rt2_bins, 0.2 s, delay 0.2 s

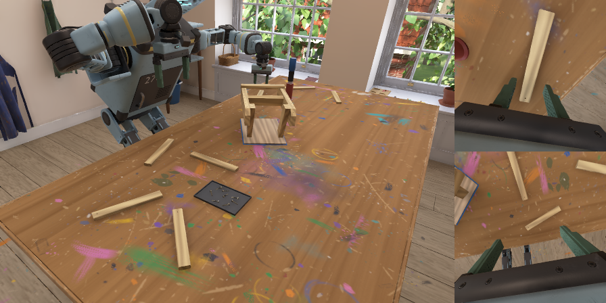R 438 -240 281, 0 1 -100, 0 -100 -1, 110. L 358 519 57, 0 0 -100, -93 -36 0, 52. Base. Camera 1138 -921 563, -49 71 -50, 81 58 2

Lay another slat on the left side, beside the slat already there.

0 128 128 128 128 128 128 0 128 127 121 128 128 128 135 128 128 128
